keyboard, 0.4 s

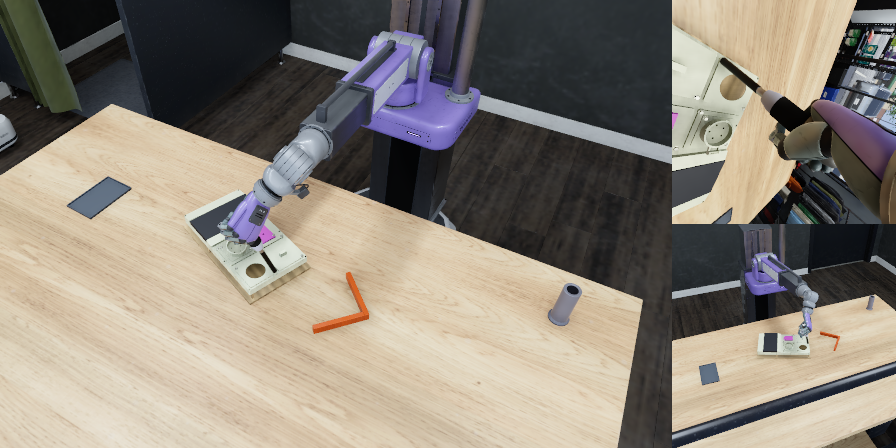R -232 856 826, -74 57 36, -12 41 -90, 0, tips 36 65 102, 19 31 74, 5 29 74, -8 26 69, -19 28 65. Base. Camera 1021, 1 71 71, 100 -1 0

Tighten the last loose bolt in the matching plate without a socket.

> a5 f3 l3
